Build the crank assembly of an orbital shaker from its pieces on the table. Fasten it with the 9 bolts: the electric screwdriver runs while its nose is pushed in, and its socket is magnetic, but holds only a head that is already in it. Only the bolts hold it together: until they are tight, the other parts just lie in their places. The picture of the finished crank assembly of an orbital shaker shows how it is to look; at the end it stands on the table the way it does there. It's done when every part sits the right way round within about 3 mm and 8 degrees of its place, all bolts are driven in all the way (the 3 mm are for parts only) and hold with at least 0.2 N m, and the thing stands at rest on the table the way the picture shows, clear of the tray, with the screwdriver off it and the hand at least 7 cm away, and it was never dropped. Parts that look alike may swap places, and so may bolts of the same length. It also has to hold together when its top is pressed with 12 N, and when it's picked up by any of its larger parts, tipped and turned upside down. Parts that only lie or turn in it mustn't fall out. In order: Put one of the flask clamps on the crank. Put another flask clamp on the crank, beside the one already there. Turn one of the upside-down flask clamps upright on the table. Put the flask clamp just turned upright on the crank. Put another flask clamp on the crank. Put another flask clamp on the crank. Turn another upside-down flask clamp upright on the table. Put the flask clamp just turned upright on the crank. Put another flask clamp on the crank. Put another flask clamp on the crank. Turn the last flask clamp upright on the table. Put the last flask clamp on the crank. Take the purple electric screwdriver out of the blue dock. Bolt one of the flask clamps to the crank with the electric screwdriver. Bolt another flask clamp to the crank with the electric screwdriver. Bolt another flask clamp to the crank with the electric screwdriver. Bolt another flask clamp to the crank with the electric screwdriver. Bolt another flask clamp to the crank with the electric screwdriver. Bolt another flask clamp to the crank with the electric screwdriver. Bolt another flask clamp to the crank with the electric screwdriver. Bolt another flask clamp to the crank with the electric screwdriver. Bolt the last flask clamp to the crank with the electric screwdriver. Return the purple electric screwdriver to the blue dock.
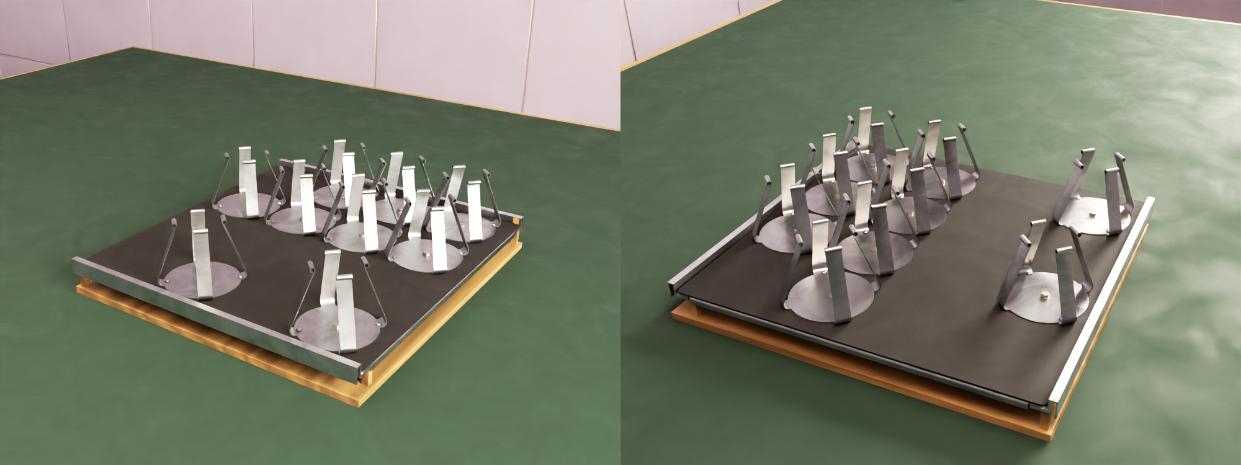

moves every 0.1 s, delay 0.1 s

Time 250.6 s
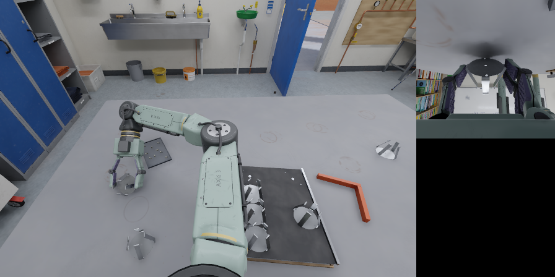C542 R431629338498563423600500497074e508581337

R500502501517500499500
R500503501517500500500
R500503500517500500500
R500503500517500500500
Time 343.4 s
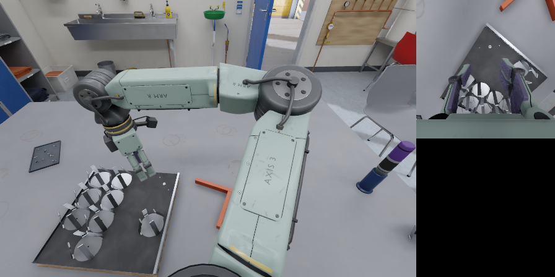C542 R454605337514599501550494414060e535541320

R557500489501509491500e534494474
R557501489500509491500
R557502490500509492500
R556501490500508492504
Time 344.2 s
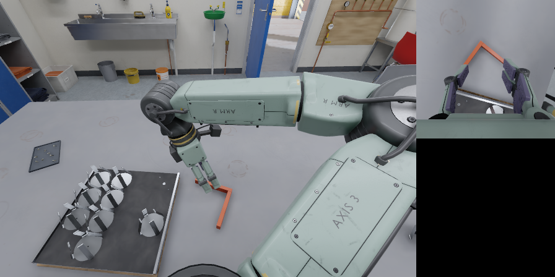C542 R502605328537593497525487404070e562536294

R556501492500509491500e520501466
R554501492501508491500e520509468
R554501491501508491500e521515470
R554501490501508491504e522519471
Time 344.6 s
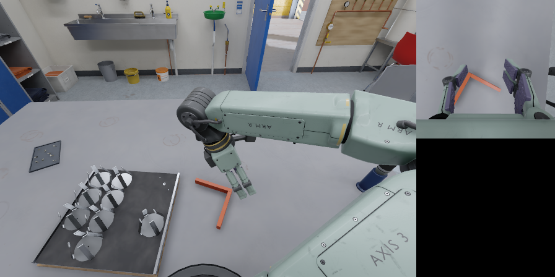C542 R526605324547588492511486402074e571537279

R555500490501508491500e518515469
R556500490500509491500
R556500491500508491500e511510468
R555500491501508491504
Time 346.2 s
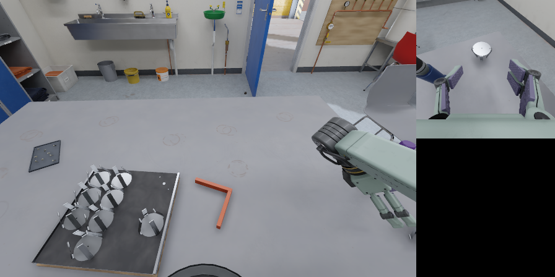C542 R619606305573559464458497409091e582546241

R530526491498502492500
R519528494498500493504
R512524497498499495500
R506515500499499497500
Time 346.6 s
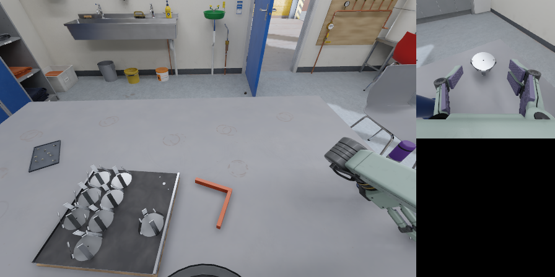C542 R632615301577549460454500411091e584551242

R502507500500500498497
hold
hold
hold
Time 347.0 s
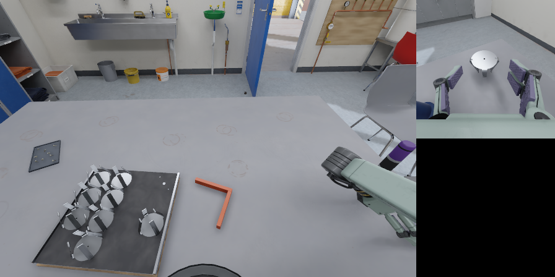C542 R634619301579546460454500411093e585554243

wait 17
R501500500
R505503498
R510507496500499500500
R516510493
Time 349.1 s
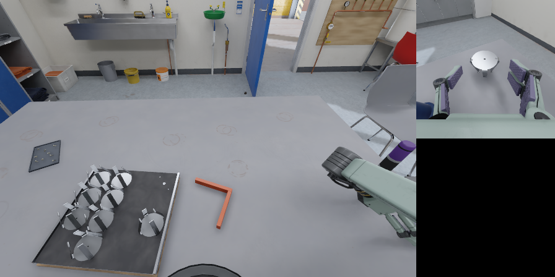C542 R635619301579546460454500411092e585554243

R520512491500499500500
R517511492
R512507495500499500500
R507504497
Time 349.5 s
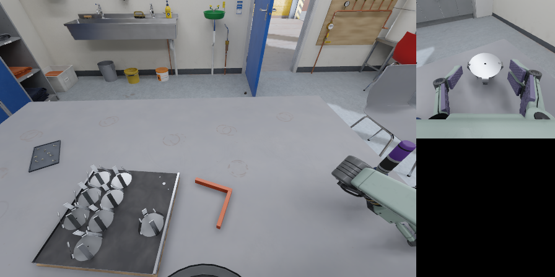C542 R642624297579546461455500410092e586556240

R504503498
hold
hold
R500499500500500500473
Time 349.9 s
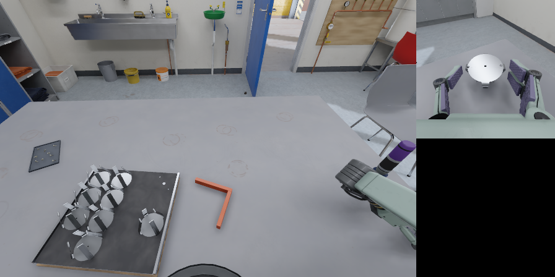C542 R644625296580546461456500410092e586557240

hold
hold
hold
hold
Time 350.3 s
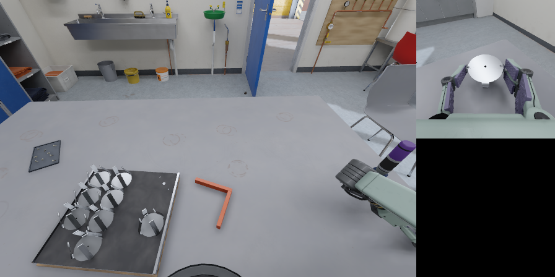C542 R644625296580546461456500410075e586557240

hold
hold
hold
hold
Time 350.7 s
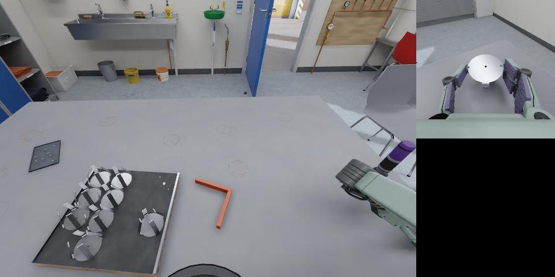C542 R644625296580546461456500410074e586557240

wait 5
R500499500
R500495499501500502500
R501491499502500504500
R502492499504500508500
R502495499506500512500
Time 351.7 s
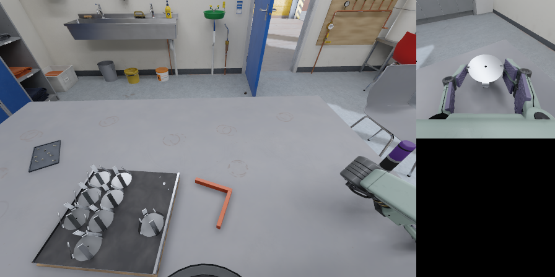C542 R644623296578550462456500410074e585556238

R503496498507501515500
R503497498508500517500
R503498499508500517500
R504499499508500517500
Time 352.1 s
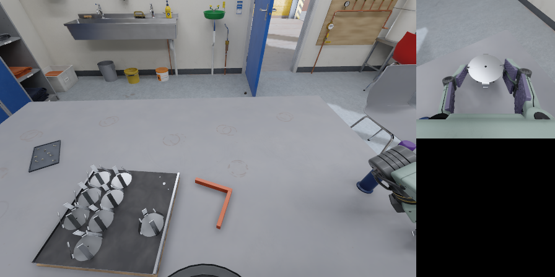C542 R646621295563570468455500410074e584554232

R504499499508500516500
R503499499509500516500
R503500499509500517500
R503501498509500517500
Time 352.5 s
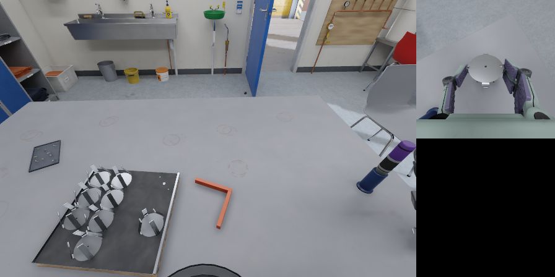C542 R647621295544587478455500411074e584557227

R503502498508500517500
R503502498508500516500
R504502499508500516500
R504504498508500516500
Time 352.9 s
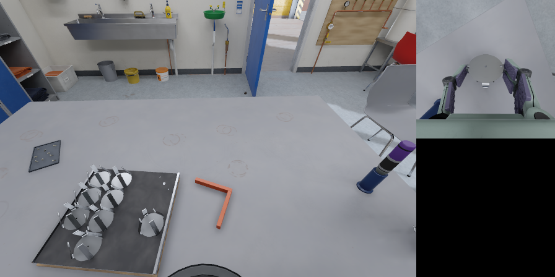C542 R648622294521597489455500411074e585562226

R503505498508500516500
R502505498508501516500
R502505499508500515500
R502506499507500514500
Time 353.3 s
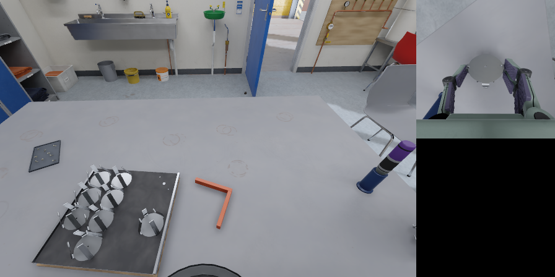C542 R649624293497600502455500411074e586568229

R501504500504500509500
R500502500502500505500
hold
hold
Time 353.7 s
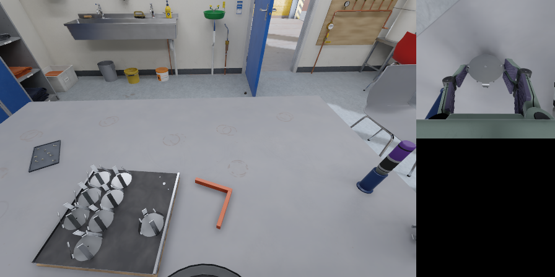C542 R650625293484598508455500411074e588571234

R500500500500500500500
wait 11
R500501500500500501500
R500502500499500501500
R501502500498500501500
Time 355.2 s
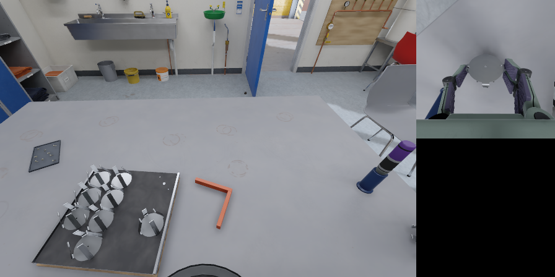C542 R650626293483598508455499411074e588572235

R501502500
hold
R500502500
R500502500
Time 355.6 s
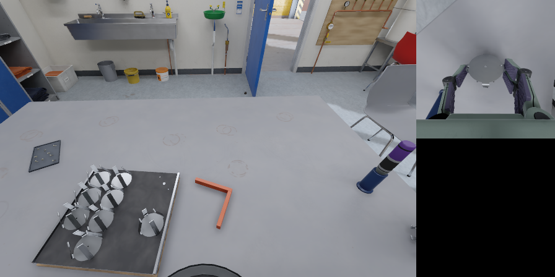C542 R650627293482598506455497411074e588572236

hold
R500501500
R500500500
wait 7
R500500500500500500518
hold
hold
hold
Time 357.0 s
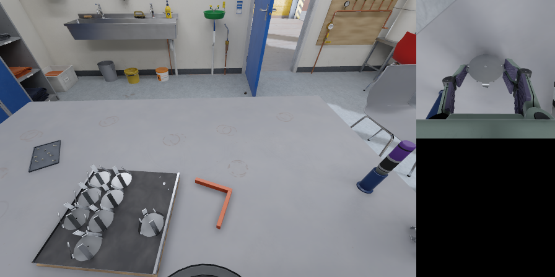C542 R650627293483598506455498411074e588572236

hold
hold
hold
R499500500500500499500
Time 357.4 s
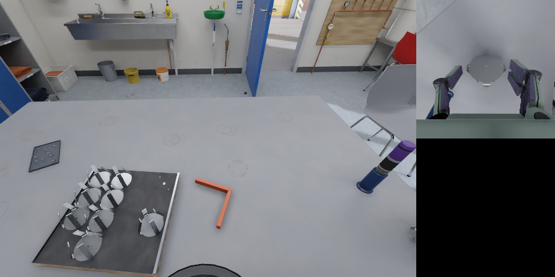C542 R650627293483598506455498411092e588572236

R499501501499500497500
R500501500497500493500
R500501500495500489500
R499501500493500486500
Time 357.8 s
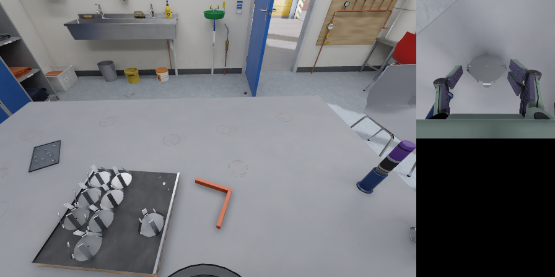C542 R650627293487599504455498411092e588572234

R499501500493500484500
R499501500492500483500
R499501499492500484500
R499500501492500484500
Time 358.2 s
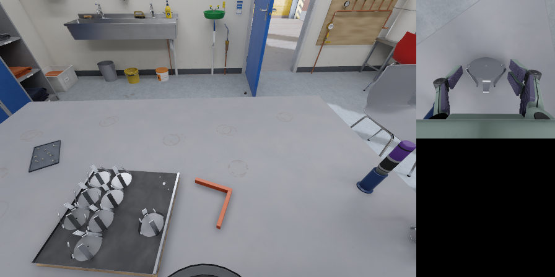C542 R650628293510599493455499411092e586567228

R499501500492500484500
R500501501492500483500
R499501500492500483500
R499501500492499484500
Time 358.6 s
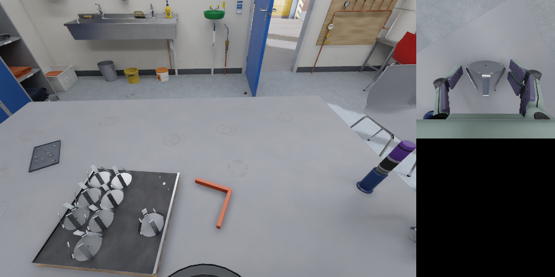C542 R649628294534592481454499411092e585562226

R499501500492500484500
R500501500492500484500
R499502500492500483500
R499501500492500483500
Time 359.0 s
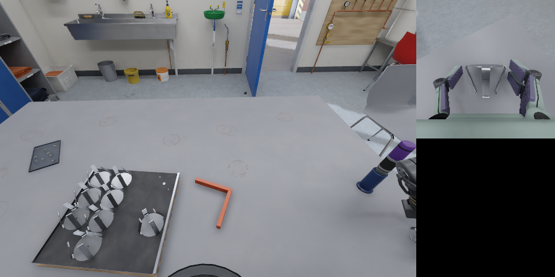C542 R649628293555578471455499411092e584558229

R499501501492500483500
R500502501492500485500
R499502500493500485500
R499502500494500488500
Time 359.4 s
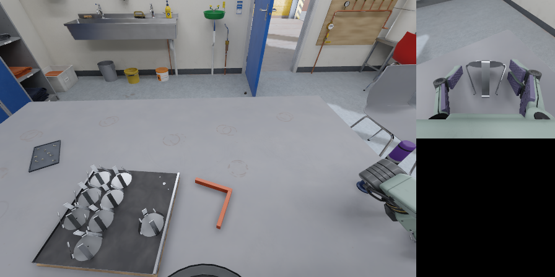C542 R649629294572559464455500411092e585557235

R499501500496500492500
R500501500498500496500
hold
hold
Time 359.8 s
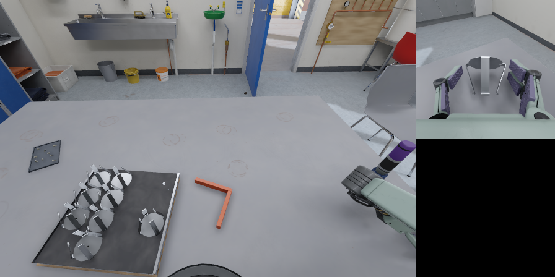C542 R648629294579546460455501411092e586559239

hold
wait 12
R502500499
R503501498500500500473
hold
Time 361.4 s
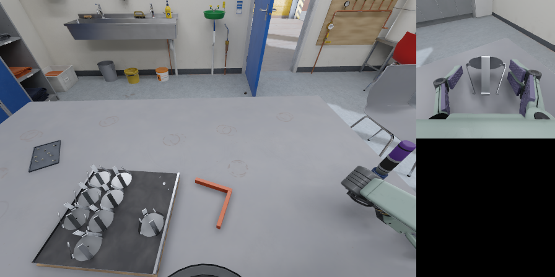C542 R649629294579546460455500411092e586559239

R501500500
hold
hold
hold
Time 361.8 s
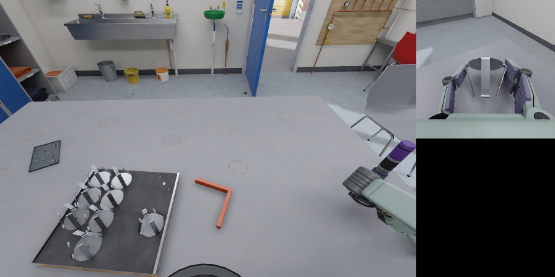C542 R649630293579546460455500411074e586559239

hold
hold
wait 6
R500499500
R500495500501500502500
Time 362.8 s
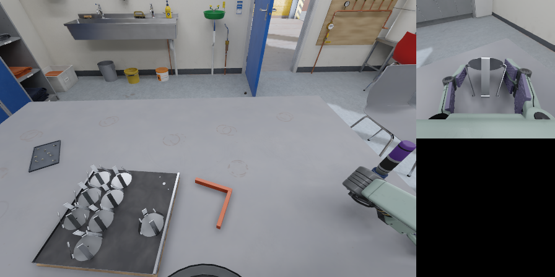C542 R649630293579546460455500411074e586559239

R499491500502500504500
R499493500504500509500
R500496500506500512500
R501497499508500515500
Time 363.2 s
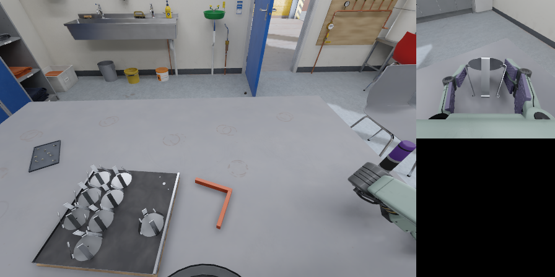C542 R649627293576553462455500411074e585557237

R500497500508500516500
R500498501508500517500
R500499501508500516500
R500499500509500516500
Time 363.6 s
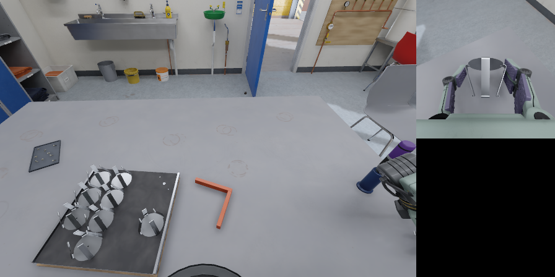C542 R649626293561573469455500411074e584556230

R499500500509500516500
R499500501508500516500
R499501501508500516500
R499501501508499517500
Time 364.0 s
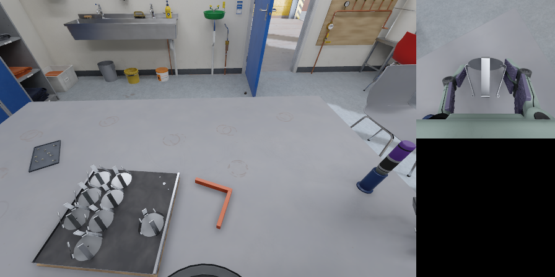C542 R649626294542588479454500411074e584559226

R499501500508499517500
R499501501508500516500
R499502502508500516500
R498503501508500516500
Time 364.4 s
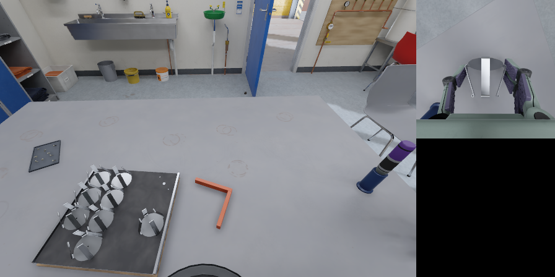C542 R648627294518598491455500411074e585563226

R498504500508500515500
R498505501507500514500
R498504501506500513500
R499503501504500509500
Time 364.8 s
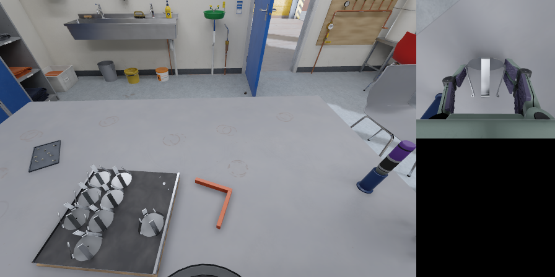C542 R648628294495600503455500411074e586569229

R500502500503500505500
R499501500501500502500
hold
hold
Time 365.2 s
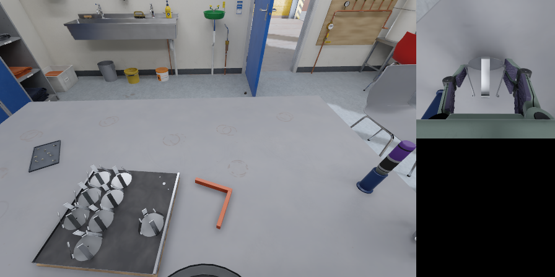C542 R647629294486599507455500411074e587572231

hold
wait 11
R500501500500500500509
R500503500
R500504500
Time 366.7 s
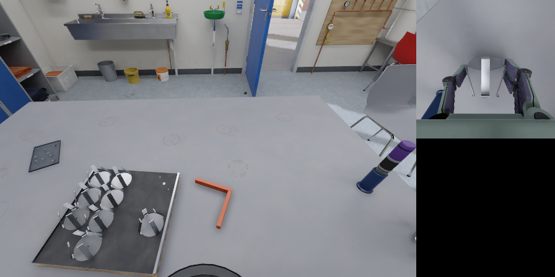C542 R647629294486599507455500411074e587572231

R501503500499500498500
R501503499498500496500
R501503499498500496500
R501503499498500497500
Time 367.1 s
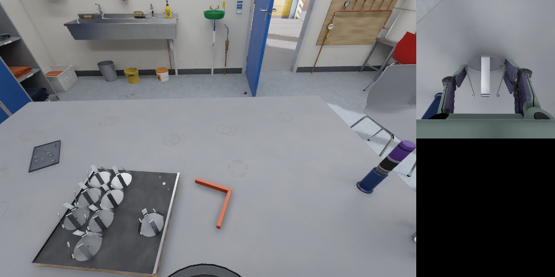C542 R648631294490599505455500411074e587572231

R501504499498500496500
R501504500498500496500
R501504500498500497500
R501504500498500496500
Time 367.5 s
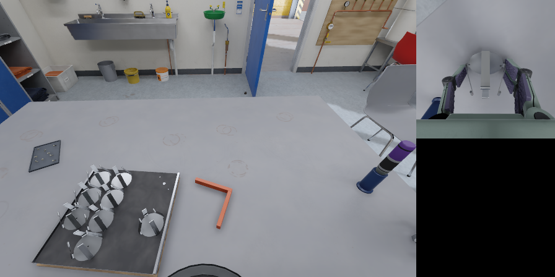C542 R648632294495600502455500411075e587571229

R501504500498500496500
R501502500499500497500
R500501500
hold
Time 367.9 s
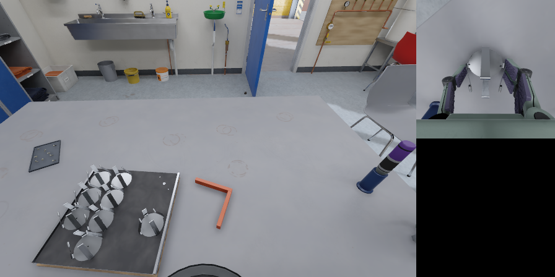C542 R648634294500600500455500411074e587571228

hold
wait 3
R500500500499500500514
R500500500499500500512
R500500500500500500500
